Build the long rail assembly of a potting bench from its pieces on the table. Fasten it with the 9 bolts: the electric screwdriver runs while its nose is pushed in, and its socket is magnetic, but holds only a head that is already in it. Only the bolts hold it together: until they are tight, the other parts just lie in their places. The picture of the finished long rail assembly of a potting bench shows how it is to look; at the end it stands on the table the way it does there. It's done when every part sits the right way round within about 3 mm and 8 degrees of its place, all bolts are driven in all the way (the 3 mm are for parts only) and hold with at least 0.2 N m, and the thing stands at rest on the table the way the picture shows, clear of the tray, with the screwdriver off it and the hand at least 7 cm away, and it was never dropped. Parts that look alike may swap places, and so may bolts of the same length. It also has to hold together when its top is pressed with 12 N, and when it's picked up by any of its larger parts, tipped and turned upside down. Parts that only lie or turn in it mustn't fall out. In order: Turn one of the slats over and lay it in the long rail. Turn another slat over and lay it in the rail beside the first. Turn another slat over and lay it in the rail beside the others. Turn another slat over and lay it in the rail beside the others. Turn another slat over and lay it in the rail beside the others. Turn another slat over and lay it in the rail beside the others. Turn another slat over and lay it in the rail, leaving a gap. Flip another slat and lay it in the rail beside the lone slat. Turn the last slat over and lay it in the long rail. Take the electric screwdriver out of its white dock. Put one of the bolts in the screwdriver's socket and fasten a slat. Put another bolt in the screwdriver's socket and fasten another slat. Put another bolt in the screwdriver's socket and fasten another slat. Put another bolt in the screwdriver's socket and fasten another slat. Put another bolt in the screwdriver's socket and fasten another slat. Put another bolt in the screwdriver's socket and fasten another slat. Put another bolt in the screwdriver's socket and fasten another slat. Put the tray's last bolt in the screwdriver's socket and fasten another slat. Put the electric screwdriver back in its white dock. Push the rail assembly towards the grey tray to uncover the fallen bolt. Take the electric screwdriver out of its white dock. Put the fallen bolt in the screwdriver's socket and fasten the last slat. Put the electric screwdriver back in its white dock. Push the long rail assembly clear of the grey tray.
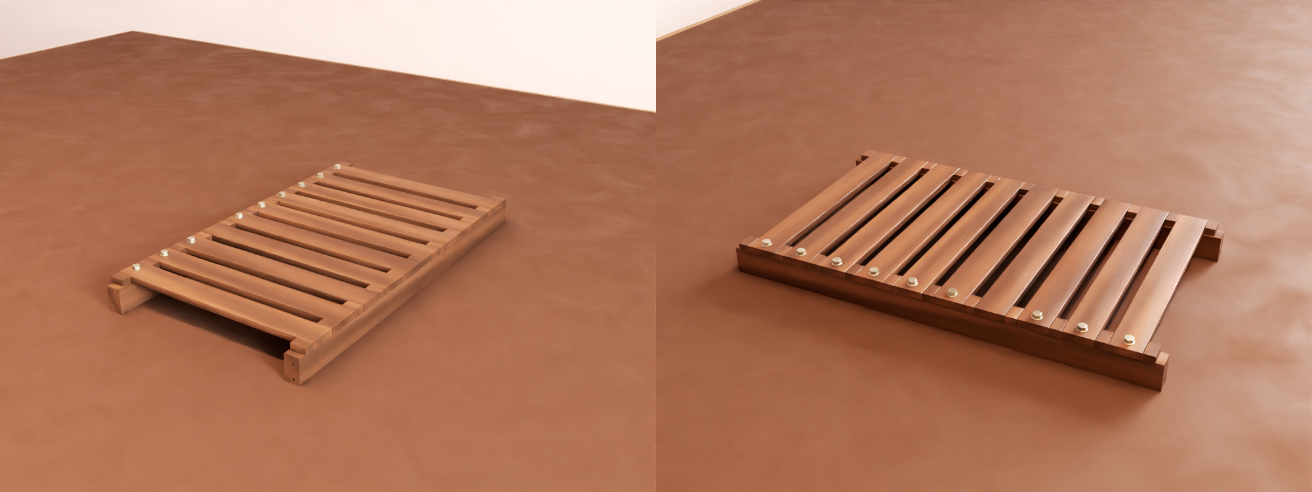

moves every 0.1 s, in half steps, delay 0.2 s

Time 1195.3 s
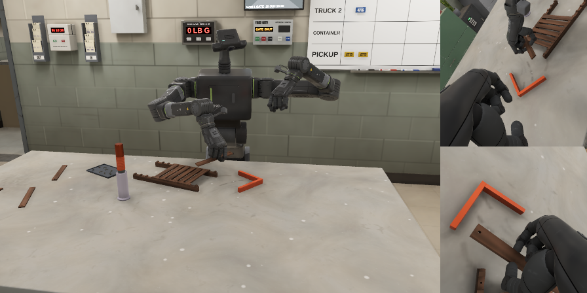C518 R488632614492599510562513423007t517531606i518562608m507545563r490543556l478542551e430594677 L560594645500600505578497562018t517476607i517430607m506456574r490460566l479461559e630578706

B503432551
B503435549
B503437548
B502442544
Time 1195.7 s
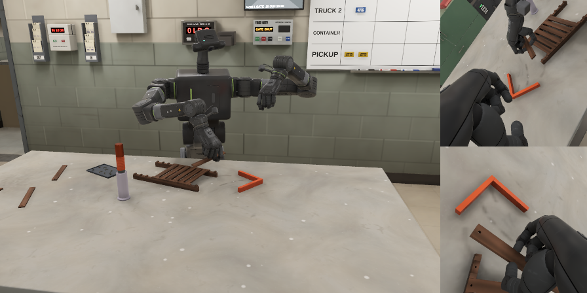C518 R482632613490599509574513434007t517531606i518562608m507545563r490543556l478542551e414594665 L549595655499600505567497574018t517476607i517430607m506456574r490460566l479461559e608578727

B502445541
B502448539
B502454535
B501458532
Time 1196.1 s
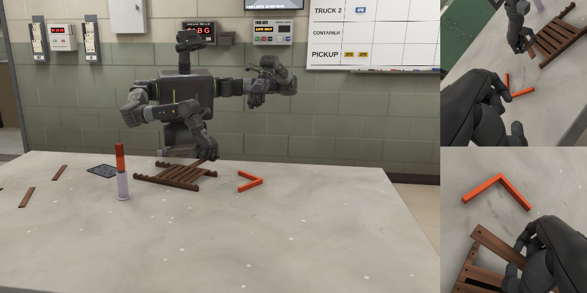C518 R477632611489599507582513444007t517531606i518562608m507545563r490543556l478542551e403594654 L538594661499600505557497582018t517476607i517430607m506456574r490460566l479461559e586578741

B501463528
B501467525
B500473521
B500479516
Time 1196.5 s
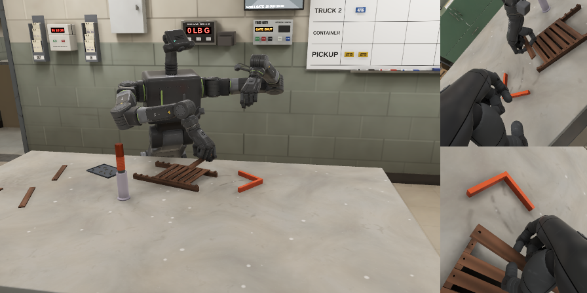C518 R474632609489599506587513452007t517531606i518562608m507545563r490543556l478542551e396594645 L530594665498600505549497587018t517476607i517430607m506456574r490460566l479461559e570578749

B500483512
B500489508
B500495504
hold
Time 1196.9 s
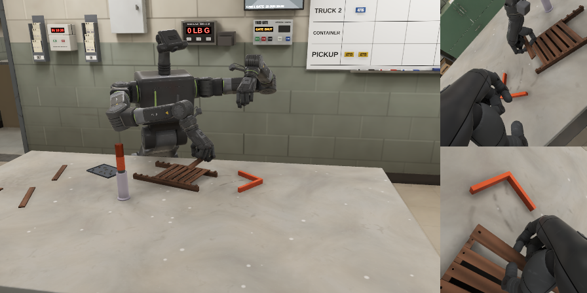C518 R472632609488599506589513456007t517531606i518562608m507545563r490543556l478542551e392594640 L526594667498600504545497589018t517476607i517430607m506456574r490460566l479461559e561578753

hold
hold
hold
Rt499503498
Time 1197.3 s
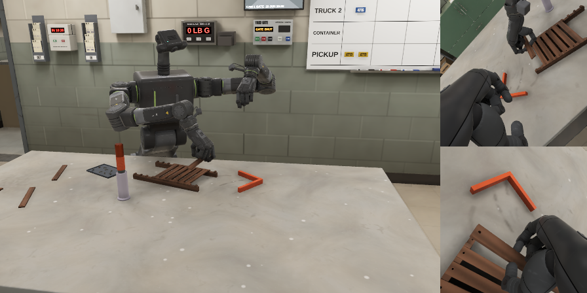C518 R473632609488599506589513456007t517531606i518562608m507545563r490543556l478542551e392594639 L526595667498600504545497589018t517476607i517430607m506456574r490460566l479461559e560578754

hold
hold
Rt500503498
hold
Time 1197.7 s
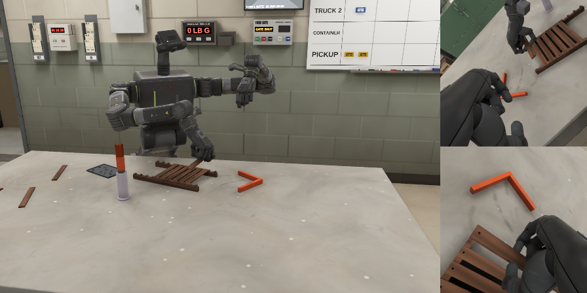C518 R472632609488599506589513456007t517531606i518562608m507545563r490543556l478542551e392594639 L526594667498600505545497589018t517476607i517430607m506456574r490460566l479461559e560578754

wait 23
Ri501494497
hold
hold
hold
hold
hold
hold
hold
hold
hold
hold
hold
hold
hold
hold
hold
hold
hold
hold
hold
hold
hold
hold
R498504502
R500518500498500502500t501503498
R502536498494500501500
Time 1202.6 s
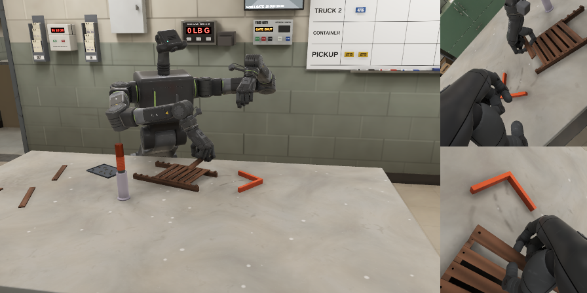C518 R473632609488599506589513456007t517531606i518562608m507545563r490543556l478542551e392594639 L526595667498600505545497589018t517476607i517430607m506456574r490460566l479461559e560578754

R502550498492500503500
R502556498494500503500
R502558498494500503500
R502548498494500501500
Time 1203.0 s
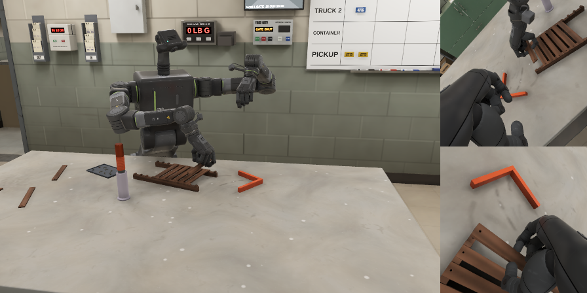C518 R473639608487599502589513456007t518531606i518562608m507545563r490543556l478542551e392597640 L526595667498600505545497589018t517476607i517430607m506456574r490460566l479461559e560578754

R500534500
R500518500
hold
R500504500
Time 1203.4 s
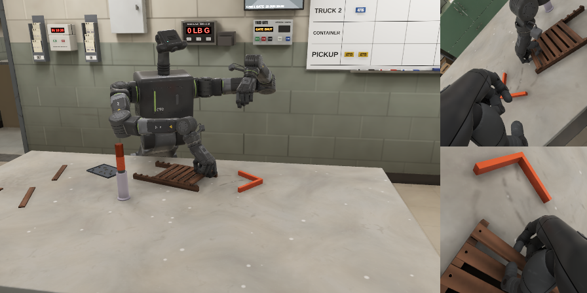C518 R474649607485599499589513455007t518531606i518562608m507545563r490543556l478542551e394602641 L526595667498600505545497589018t517476607i517430607m506456574r490460566l479461559e560578754

R502504498t499502499
R502504498
hold
R500502500498500498500
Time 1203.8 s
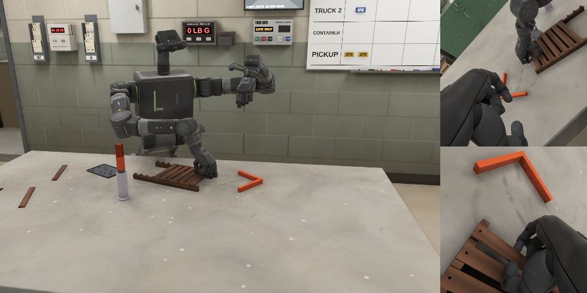C518 R475650607485599499589513455007t518532605i518562608m507545563r490543556l478542551e394602641 L526594667498600504545497589018t517476607i517430607m506456574r490460566l479461559e560578754

R500502500498500496500
hold
R500504500500500496500
R500504500500500496500
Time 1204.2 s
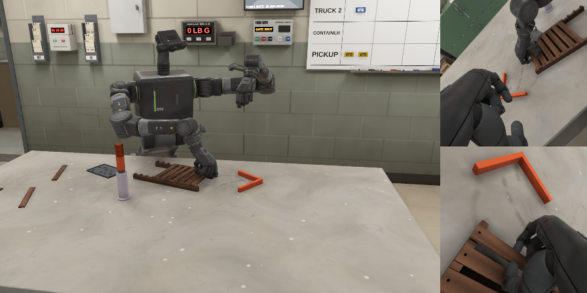C518 R475650607486599498589511455007t517532605i518562608m507545563r490543556l478542551e394603641 L526594667498600504545497589018t517476607i517430607m506456574r490460566l479461559e560578754

R500504500500500496500
hold
R498504498
R498504496
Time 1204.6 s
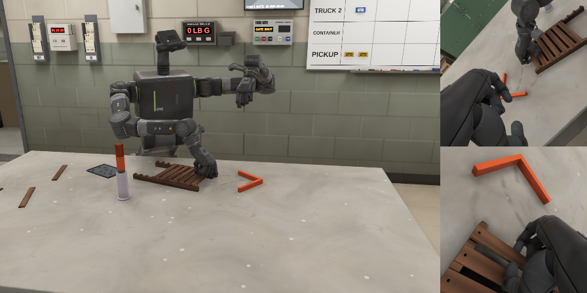C518 R475650607489599499589510455007t517531605i518562608m507545563r490543556l478542551e393603641 L526594667498600504545497589018t517476607i517430607m506456574r490460566l479461559e560578754

Rt500502500i501494497
Rt500501500i501498499
R498500502t500499501i499504502m500500501r500500501
Rt500498500i499505502
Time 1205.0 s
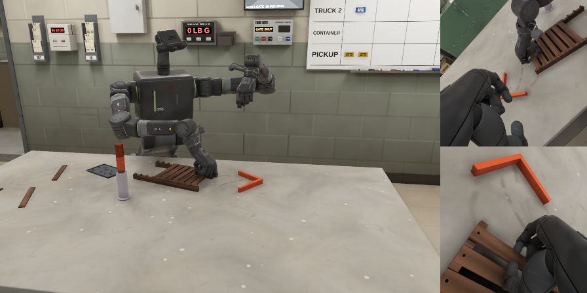C518 R475650606489599499589509455004t517532605i519558606m507545563r490543556l478542551e394603641 L526595667498600505545497589018t517476607i517430607m506456574r490460566l479461559e560578754

Rt500497501i499505501
Rt500496500i499504500
Rt500496501i500503500
hold
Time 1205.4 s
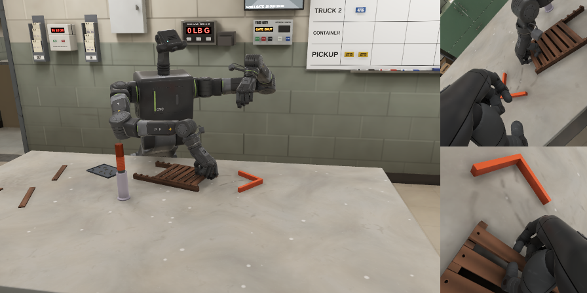C518 R475650606489599499589509455008t517531605i518563608m507545564r490543557l479542551e393603641 L526595667498600505545497589018t517476607i517430607m506456574r490460566l479461559e560578754

Rt500497502i500501500
R498494502t500495502i500502500
R498482502t500494502
R500468500t500494502
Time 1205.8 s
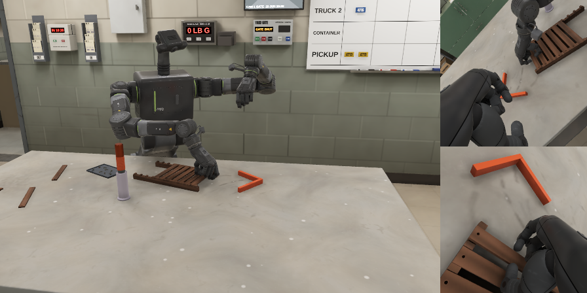C518 R476650606489599499589509455011t517529604i518566608m507545564r490543557l479542551e394603641 L526594667498600504545497589018t517476607i517430607m506456574r490460566l479461559e560578754

R498460500t500500501m500499502r500499502l500499502
R496466502t500502500i499501500m500499505r500499505l500499504
R496482504m500500506r500499505l500499504
Rm500500506r500499505l500499505
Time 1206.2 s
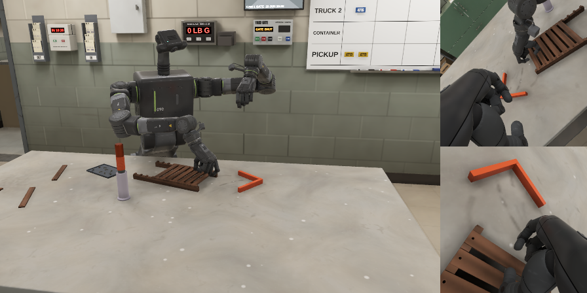C518 R476645606489599499589509455017t517523607i518567608m507545564r490542557l479541552e394601641 L526594667498600505545497589018t517476607i517430607m506456574r490460566l479461559e560578754

R498496502m500500505r500499504l500499504
Rm499499504r500499503l500499503
hold
Rr500500501
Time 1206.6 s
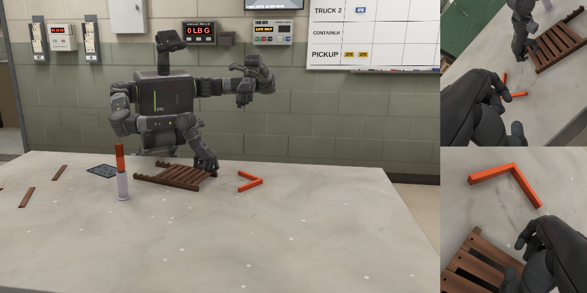C518 R475643607489599499589509455015t517526606i517568608m507544572r490541564l479540558e393600641 L526594667498600504545497589018t517476607i517430607m506456574r490460566l479461559e560578754

Rm500500501l500500501
R498498500
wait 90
R486490498e489490495 L496498500500500502500
R470478495500500498500 L496498500500500504500
R445460488498500496500 L492496497499498508500
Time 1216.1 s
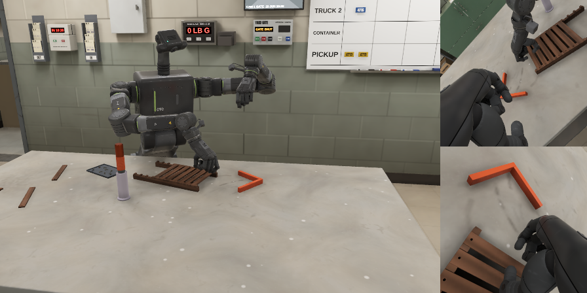C518 R475643607489599499589509455015t517526606i517568608m506543574r490540566l479539560e394600641 L526595667498600504545497589018t517476607i517430607m506456574r490460566l479461559e560578754

R425446483498498496500 L491496495499496512500
R414436480498498496500 L489498495498496516500
R410432479500498496500t500499500 L489498493496496518500
R410434481500498496500 L487498490496496520500
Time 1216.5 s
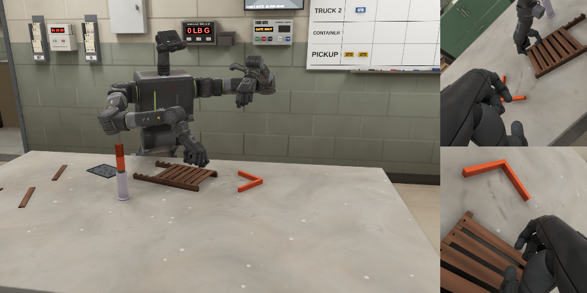C518 R464635603491600497589507456015t517526606i517568608m506543574r490540566l479539560e383598638 L524595666491600504543501590018t517476607i517430607m506456574r490460566l479461559e560578754

R410436481500496496500 L485500490498496520500
R410436481500496496500e431474504 L487500490498494520500
R412436482500498496500i500501500 L487500490496494520500
R413436484498498496500 L487500490496496520500
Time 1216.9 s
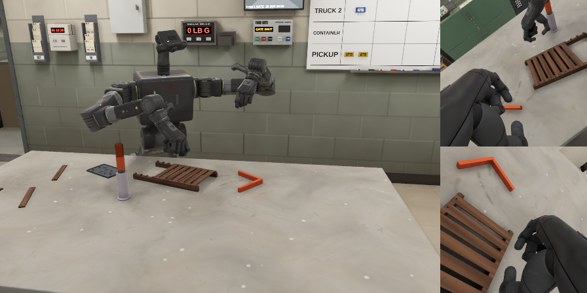C518 R445622599495600497591503458016t517525606i517568608m506543574r490540566l479539560e367594637 L521595664477597501540508591018t517476607i517430607m506456574r490460566l479461559e560580755

R414436482500498496500 L487500490497496522500
R414438480500498496500 L487498490497496522500
R414442480500500496500 L487500492498494520500
R410444479498502496500 L485500492496494520500
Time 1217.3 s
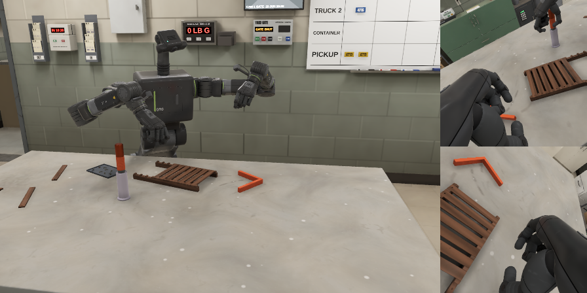C518 R427609595498600496591500459016t517525606i517569608m506543574r490540566l479539560e353589639 L518596661462593498535516592018t517476607i517430607m506456574r490460566l479461559e560582756

R410442479498504496500e456474517 L485500490496496520500
R406446477498508496500 L485500490495496522500
R406454477498514498500t500499500 L487500490498496520500
R404468479500522498500 L487502490498496520500
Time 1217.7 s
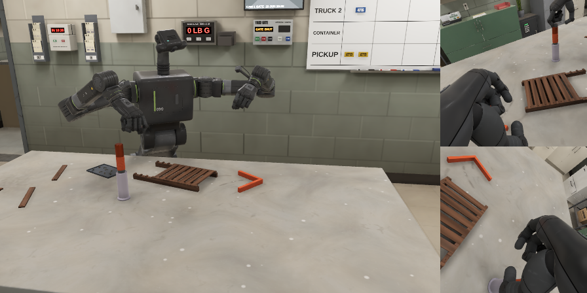C518 R409597590501600495590497457016t517525606i517569608m506543574r490540566l479539560e343585643 L514596659449586494529523593018t517476607i517430607m506456574r490460566l479461559e560584757

R406476479500530498500 L487500490496494520500
R414490482500534498500 L487500492497494522500
R425500483498536498500 L487498492497496522500
R439512487498538500500 L487500490496496520500
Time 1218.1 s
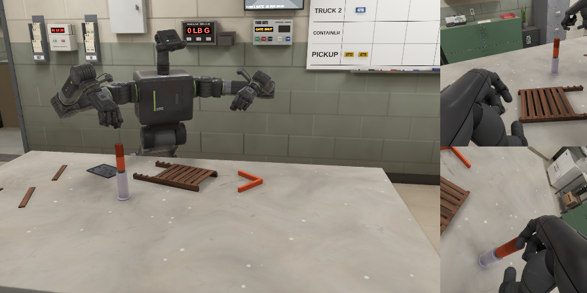C518 R389591586503600495581495442017t517524606i517569608m506543574r490540566l479539560e334582648 L510596656438578490522529593018t517476607i517430607m506456574r490460566l479461559e560586758

R449518488500538500500 L487502490496494520500
R453522490500538500500 L487502490497494522500
R455524491500538500500 L487502492497496522500
R457524491500538500500e473500521 L487502492496496520500
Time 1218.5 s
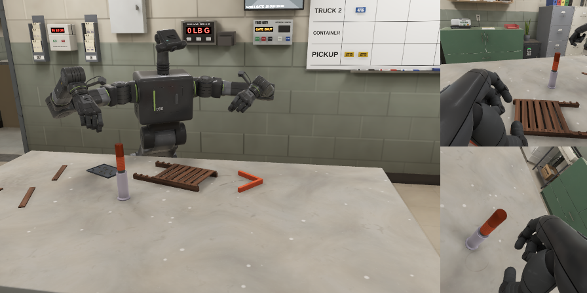C518 R377595584502600494563494422017t517524606i517569608m506543574r490540566l479539560e326583653 L507596654427567486514534593018t517476607i517430607m506456574r490460566l479461559e560589759

R457526493500538502500 L487500492496496520500e500510500
R457526493500538502500 L487500490498496520500
R459524493500538500500 L489500491498494520500
R457526491500538500500 L487504490497494522500
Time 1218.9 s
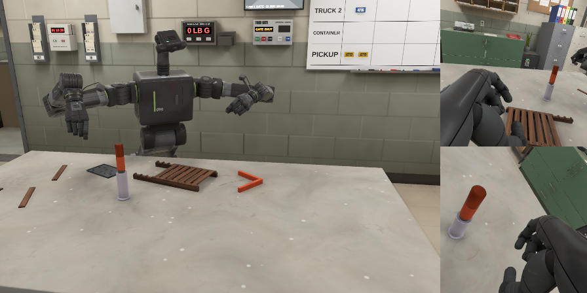C518 R369600584499600494539494408017t517524606i517569608m506543574r490540566l479539560e320584657 L503596651418555483506537593018t517476607i517430607m506456574r490460566l479461559e559592759

R459524489500536500500 L487502492495496522500
R459524491500538500500 L485502492495496522500
R457524491500538500500 L485500492496496520500
R457526491500538502500 L485502492498496520500
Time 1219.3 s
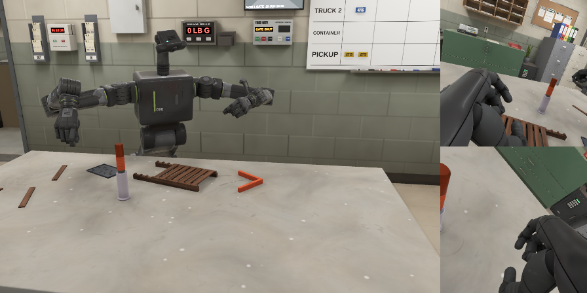C518 R362606582498600494513495401017t517524606i517569608m506543574r490540566l479539560e317585660 L500597649412542479497539592018t517476607i517430607m506456574r490460566l479461559e559595759

R457524491500538502500 L487502492498494520500
R457524493498538502500 L485504492497494522500
R455522493498538500500 L485500492495496522500e487546490
R455522493500538500500 L485502492497496522500e483556490
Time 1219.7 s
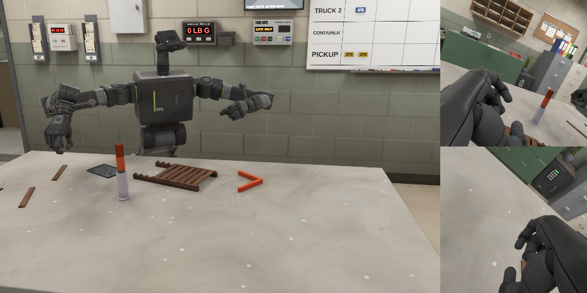C518 R354612581496600495485495401017t517524606i517569608m506543574r490540566l479539560e316586661 L496597646407528475487540591018t517476607i517430607m506456574r490460566l479461559e558600758

R455524489500538500500 L487502492498496520500
R457526489500538502500 L487502492496496520500
R457526491500538502500 L485502490495494522500e477552489
R459526493500538500500 L485504492497494522500
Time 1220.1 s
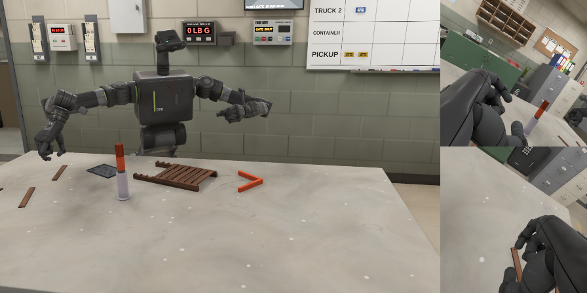C518 R346617578495600496458495409017t517524606i517569608m506543574r490540566l479539560e316587661 L492596644405514472479540589018t517476607i517430607m506456574r490460566l479461559e555610756

R458526495500538500500 L485502492498496520500
R457526493500538500500 L485500492496496520500
R459524491500538502500 L485502490495496522500
R461522491500538502500 L485502490497494522500
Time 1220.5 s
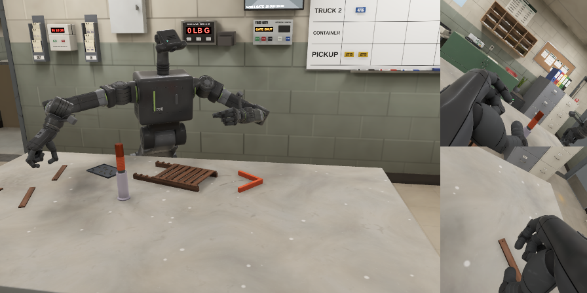C518 R339623576494600498435495424017t517524606i517569608m506543574r490540566l479539560e318589660 L489596641405499468470538588018t517476607i517430607m506456574r490460566l479461559e551620754

R459522493500538502500 L485502492497494522500
R457524493500538500500 L485502494498496520500
R457524493500536500500e522502482 L487502492496496520500
R459524491500536500500 L489502493496496520500
